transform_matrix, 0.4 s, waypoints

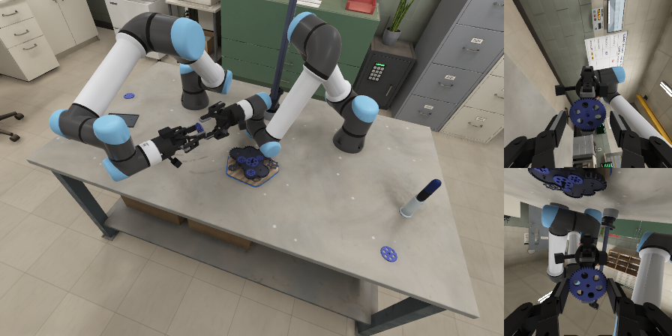R 515 -159 229, -87 50 0, -49 -85 -17, 55. L 478 -136 230, 87 -50 -1, -8 -15 98, 63. Camera 1088 195 796, -65 -16 -75, -32 95 7
right matrix: 0.085 -0.489 -0.868 0.515 0.150 -0.855 0.497 -0.159 -0.985 -0.172 0.000 0.229; gripper: 0.055
left matrix: 0.491 -0.082 0.867 0.478 0.853 -0.155 -0.498 -0.136 0.175 0.985 -0.006 0.230; gripper: 0.063

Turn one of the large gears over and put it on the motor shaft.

right matrix: 0.086 -0.490 -0.868 0.515 0.150 -0.855 0.497 -0.160 -0.985 -0.172 0.000 0.229; gripper: 0.048
left matrix: 0.493 -0.083 0.866 0.484 0.852 -0.154 -0.500 -0.141 0.174 0.985 -0.005 0.229
